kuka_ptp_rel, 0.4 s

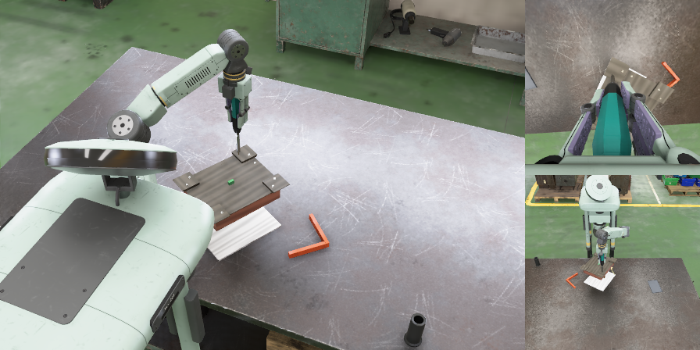R joints -46 114 70 78 68 113 -36, 742 22 340, 0 0 -100, -9 -100 0, 27. Torso joints 615. Base. Camera -530 -610 1448, 67 29 -69, 39 -92 -1

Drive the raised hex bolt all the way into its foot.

PTP_REL {A1 0.55, A2 -0.90, A3 -1.01, A4 -0.09, A5 1.02, A6 0.81, A7 10.67}
GRIP(0.0)
